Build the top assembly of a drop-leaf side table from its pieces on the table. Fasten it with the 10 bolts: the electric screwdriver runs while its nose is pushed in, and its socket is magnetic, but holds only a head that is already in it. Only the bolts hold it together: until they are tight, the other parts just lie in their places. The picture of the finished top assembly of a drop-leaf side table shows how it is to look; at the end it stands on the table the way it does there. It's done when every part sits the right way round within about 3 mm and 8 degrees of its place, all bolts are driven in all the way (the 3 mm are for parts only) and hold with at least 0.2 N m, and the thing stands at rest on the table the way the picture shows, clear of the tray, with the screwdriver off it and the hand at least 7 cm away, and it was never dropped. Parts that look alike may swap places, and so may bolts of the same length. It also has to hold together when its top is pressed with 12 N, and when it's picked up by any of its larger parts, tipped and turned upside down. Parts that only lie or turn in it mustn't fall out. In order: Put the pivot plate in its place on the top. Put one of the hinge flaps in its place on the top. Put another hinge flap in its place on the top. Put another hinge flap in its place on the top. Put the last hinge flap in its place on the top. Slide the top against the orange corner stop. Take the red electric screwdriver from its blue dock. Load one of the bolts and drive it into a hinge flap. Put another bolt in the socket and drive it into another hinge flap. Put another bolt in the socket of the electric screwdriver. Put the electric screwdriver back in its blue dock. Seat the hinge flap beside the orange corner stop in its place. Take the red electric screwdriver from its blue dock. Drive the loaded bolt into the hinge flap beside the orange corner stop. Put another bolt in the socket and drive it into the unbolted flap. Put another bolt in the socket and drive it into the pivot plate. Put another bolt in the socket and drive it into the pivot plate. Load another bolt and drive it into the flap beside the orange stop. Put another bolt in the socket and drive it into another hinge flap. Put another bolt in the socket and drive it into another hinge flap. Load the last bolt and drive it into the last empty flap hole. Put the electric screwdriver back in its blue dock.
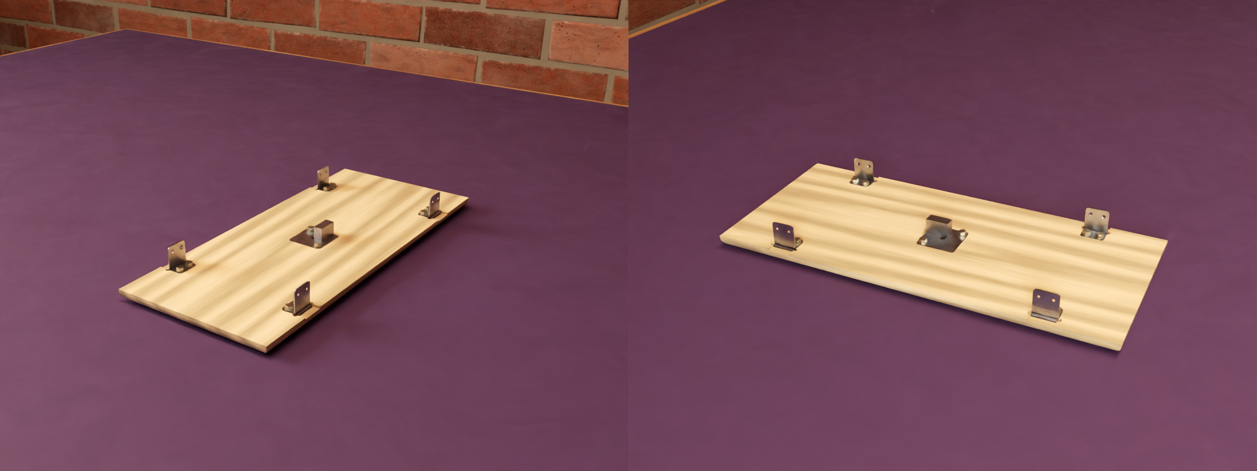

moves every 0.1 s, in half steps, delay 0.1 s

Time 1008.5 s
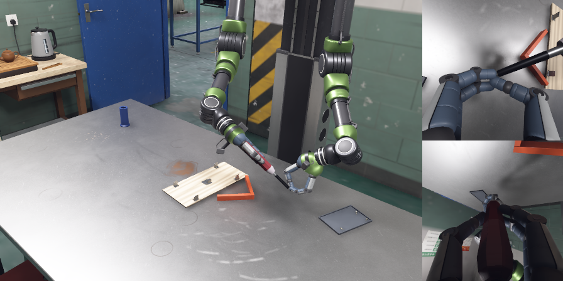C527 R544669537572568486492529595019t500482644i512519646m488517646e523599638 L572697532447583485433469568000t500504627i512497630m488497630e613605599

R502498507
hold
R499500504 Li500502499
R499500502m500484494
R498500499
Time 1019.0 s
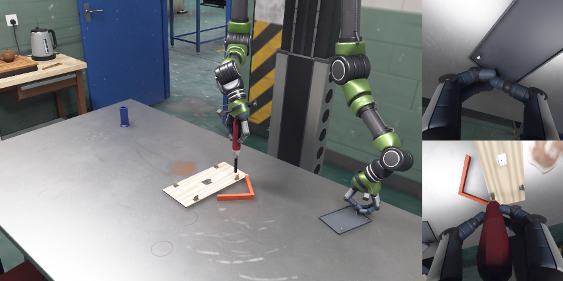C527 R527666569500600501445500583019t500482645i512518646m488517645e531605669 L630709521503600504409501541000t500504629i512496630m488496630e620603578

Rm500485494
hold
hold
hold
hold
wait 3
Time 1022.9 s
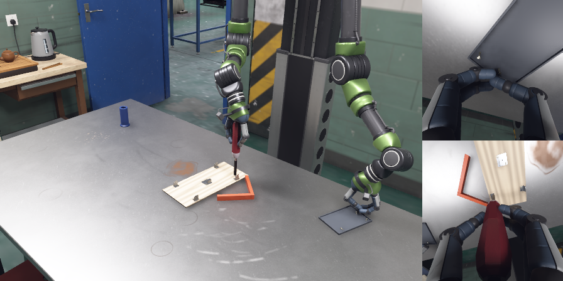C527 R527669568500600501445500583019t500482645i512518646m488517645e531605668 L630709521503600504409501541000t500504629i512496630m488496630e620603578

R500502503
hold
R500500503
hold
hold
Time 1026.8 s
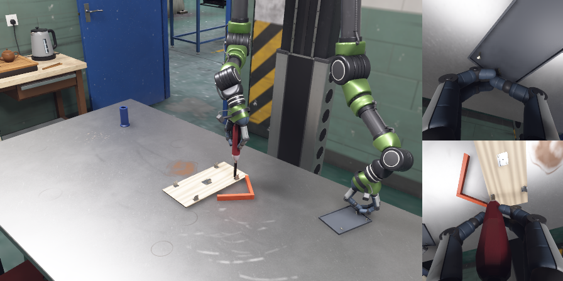C527 R527671568500600501445500583019t500482645i512518646m488517645e531605668 L630709521503600504409501541000t500504629i512496630m488496630e620603578

hold
R497498500
R498498499
R501496498
R503498500
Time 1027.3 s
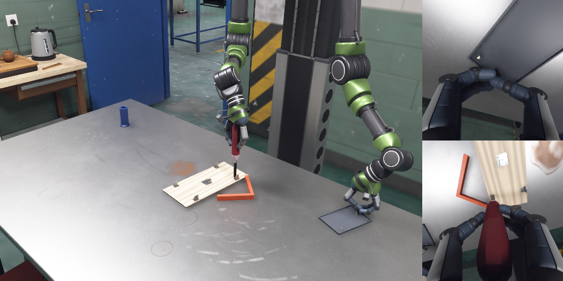C527 R527671568500600500445500583019t500482645i512518646m488517645e531605668 L630709521503600504409501541000t500504629i512496630m488496630e620603578

R506498502
R505498504
R500496506
hold
R497498503
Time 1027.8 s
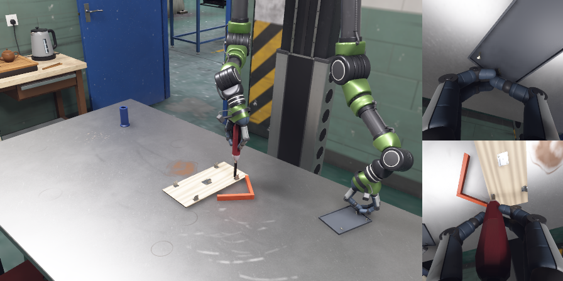C527 R527671568500600501445500583019t500482645i512518646m488517645e531605668 L630709521503600504409501541000t500504629i512496630m488496630e620603578

hold
hold
hold
hold
hold
hold
hold
Rm500486495
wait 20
R500496503
R500494503
hold
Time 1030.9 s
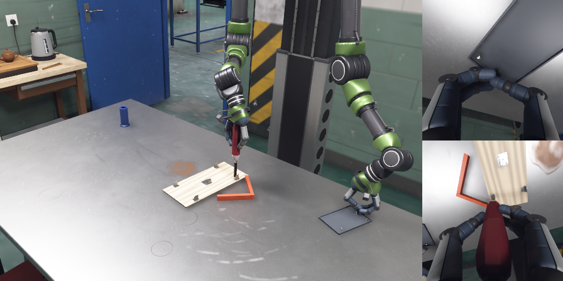C527 R527671568500600501445500583019t500482645i512518646m488517645e531605668 L630709521503600504409501541000t500504629i512496630m488496630e620603578

hold
hold
hold
hold
hold
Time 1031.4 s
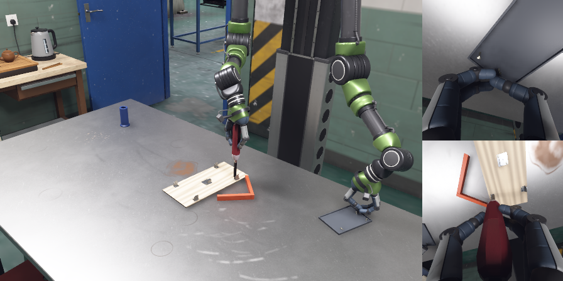C527 R527671568500600501445500583019t500482645i512518646m488517645e531605668 L630709521503600504409501541000t500504629i512496630m488496630e620603578

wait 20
R500498503
R499500504
hold
R500500503
hold
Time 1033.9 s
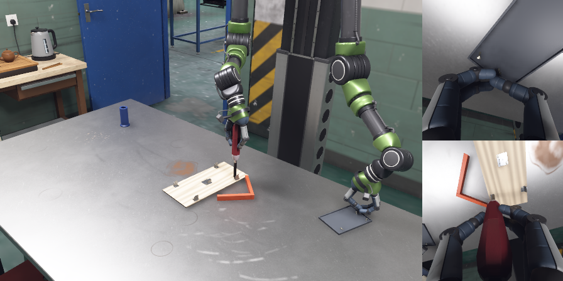C527 R527671568500600501445500583019t500482645i512518646m488517645e531605668 L630709521503600504409501541000t500504629i512496630m488496630e620603578

hold
R502498501
hold
R502498504
hold
R500498506
R498500506
R496500505
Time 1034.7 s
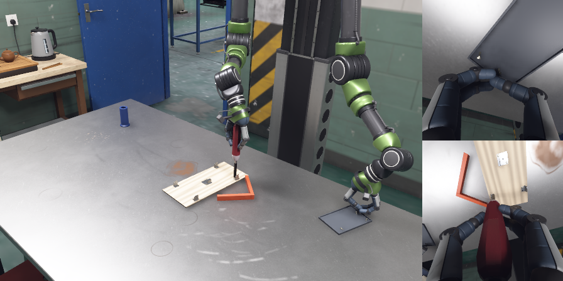C527 R527671568500600501445500583019t500482645i512518646m488517646e531605668 L630709521503600504409501541000t500504629i512496630m488496630e620603578

R496500502
R497498500m500485494
R500498497
R503498500
R504498501
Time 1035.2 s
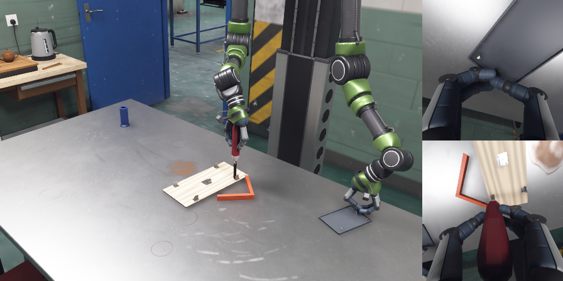C527 R527672568500600501445500583019t500482645i512518646m488517645e531605668 L630709521503600504409501541000t500504629i512496630m488496630e620603578

R505498504
R503498505
R500498506
R497498503
hold
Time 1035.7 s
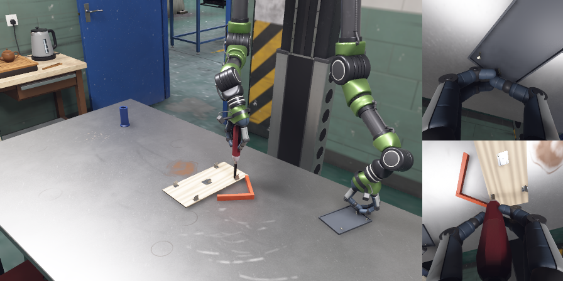C527 R527672568500600501445500583019t500482645i512518646m488517645e531605668 L630709521503600504409501541000t500504629i512496630m488496630e620603578

hold
hold
R500496503
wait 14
Rt500520491
hold
hold
hold
hold
hold
hold
hold
hold
hold
Rt500519492
R499498504
R500498506
hold
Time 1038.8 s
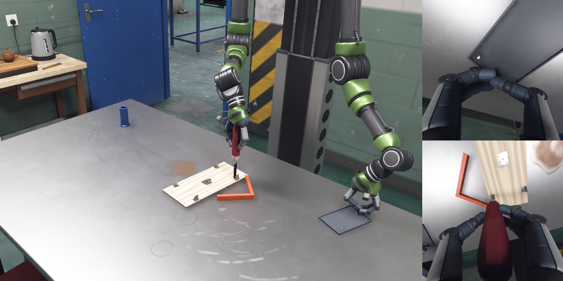C527 R527672568500600501445500583019t500482644i512518646m488517645e531605668 L630709521503600504409501541000t500504629i512496630m488496630e620603578

R500498506
R499498504
R499498502
hold
R502498501
hold
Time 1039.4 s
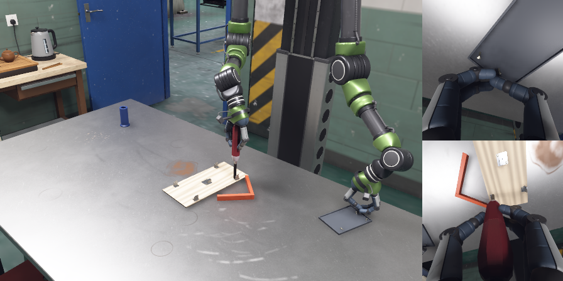C527 R527672569500600500445500583019t500482644i512518646m488517645e531605668 L630709522503600504409501541000t500504629i512496630m488496630e620603578

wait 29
R500500503
R500502503
R500506503
R500508503
Ri500483494
R500508503
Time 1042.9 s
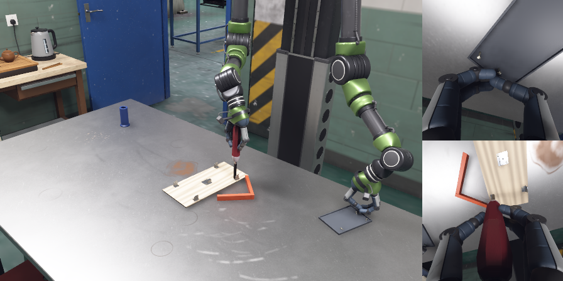C527 R527673569500600500445500583019t500482644i512518646m488517645e531605668 L631709522503600504409501541000t500504629i512496630m488496630e620603578

hold
hold
R499506504
R499508504
hold
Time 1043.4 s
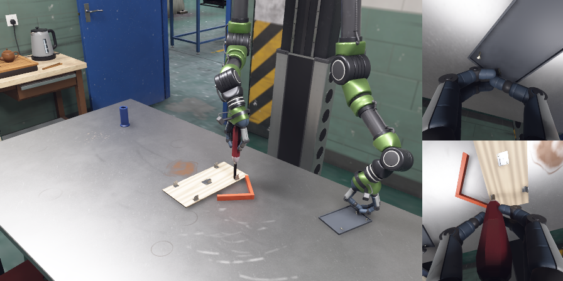C527 R527673568500600500445500583019t500482644i512518646m488517645e531605667 L631709522503600504409501541000t500504629i512496630m488496630e620603578

R500508506
R500508506
hold
R500510506
R499510504
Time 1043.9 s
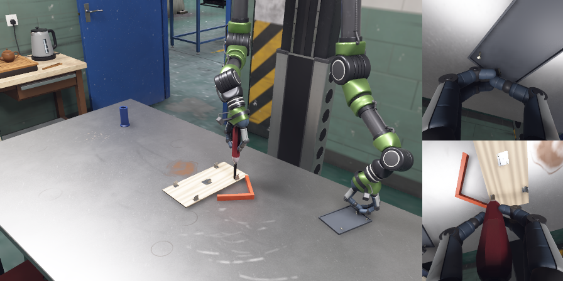C527 R527673568500600500445500583019t500482644i512518646m488517645e531605667 L631709522503600504409501541000t500504629i512496630m488496630e620603578

R499510504
R499510504
hold
hold
R500510506
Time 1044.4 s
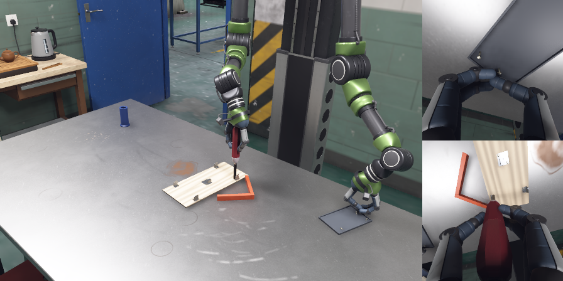C527 R527674568500600500445500583019t500482644i512518646m488517645e531605667 L631709522503600504409501541000t500504629i512496630m488496630e620603578

R500512506
hold
hold
hold
hold
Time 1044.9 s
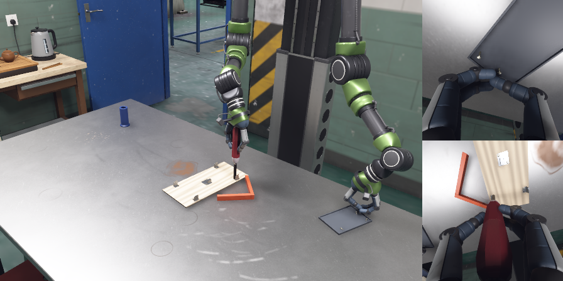C527 R527674568500600500445500583019t500482644i512518646m488517645e531605667 L631709522503600504409501541000t500504629i512496630m488496630e620603578

hold
hold
hold
hold
hold
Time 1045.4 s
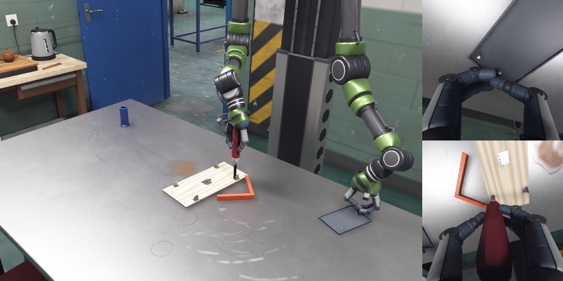C527 R527674568500600500445500583019t500482644i512518646m488518645e531605667 L631709522503600504409501541000t500504629i512496630m488496630e620603578

hold
hold
hold
hold
Rm500485495
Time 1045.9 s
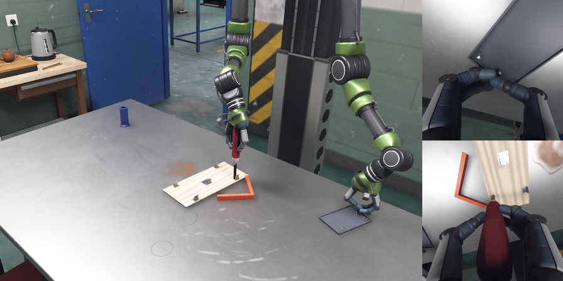C527 R527674568500600500445500583019t500482644i512518646m488517645e531605667 L631709522503600504409501541000t500504629i512496630m488496630e620603578

hold
hold
hold
hold
hold
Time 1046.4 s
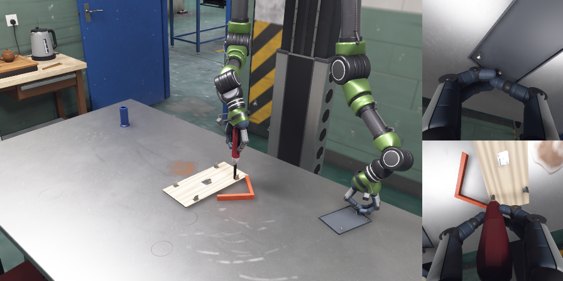C527 R527674568500600500445500583019t500482644i512518646m488517645e531605667 L631709522503600504409501541000t500504629i512496630m488496630e620603578

hold
hold
hold
hold
hold
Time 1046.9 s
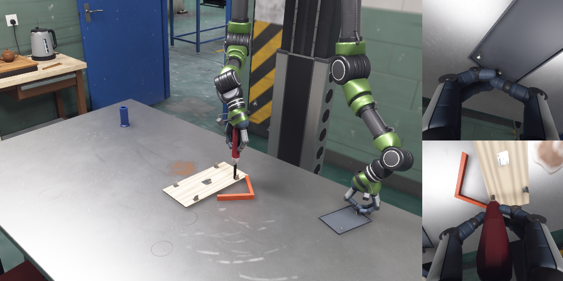C527 R527674568500600500445500583019t500482644i512518646m488517645e531605667 L631709522503600504409501541000t500504629i512496630m488496630e620603578

hold
hold
hold
hold
hold
